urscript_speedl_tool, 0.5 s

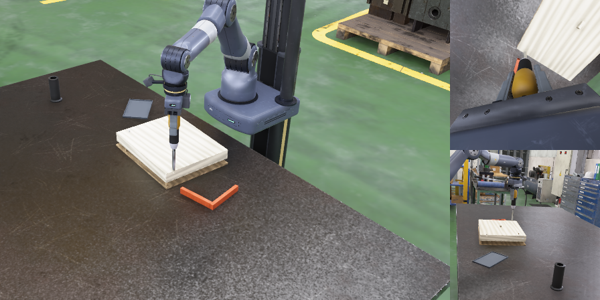R -107 848 1448, -1 100 0, 4 0 100, 36. Base. Camera 1062, 3 54 84, 100 -5 0

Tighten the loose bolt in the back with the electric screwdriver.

speedl(in_tool([0.000, 0.000, 0.001, 0.00, 0.00, 0.00]), a=5)
rq_move(255)
set_base([0.000, 0.000, 0.000])
